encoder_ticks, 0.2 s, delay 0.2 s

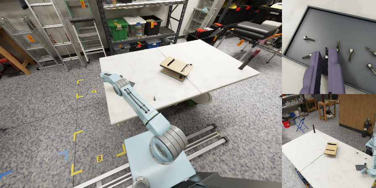R joints -19 82 2 35 -88 125 -89, 685 86 17, -24 -79 -57, -96 29 0, 10. Torso joints 475. Base. Camera 11 159 696, 59 -21 -78, -34 -94 0
1832,2986,2069,2448,1052,3468,1030,10,475,0,0,2048

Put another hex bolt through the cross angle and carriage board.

1830,2991,2066,2439,1051,3474,1024,8,474,0,0,2048
